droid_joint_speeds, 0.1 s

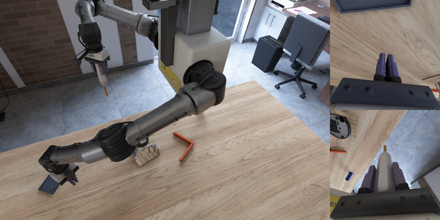R joints 109 41 -93 128 108 -89 42, 375 -133 1157, 0 0 -100, 70 -72 0, 34. L joints 79 9 -121 46 101 -72 161, 632 158 818, -12 19 -97, -83 -55 0, 5. Torso joints 371. Base. Camera 420 663 1701, -29 -61 -73, -91 41 2

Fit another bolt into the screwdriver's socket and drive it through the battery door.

[0.19, 0.53, 0.12, -0.21, 0.22, -0.37, -0.67, 1.00, 0.23, -0.01, -0.24, 0.19, 0.27, -0.01, 0.09, 0.92, -0.106, 0.000, 0.000, 0.00]
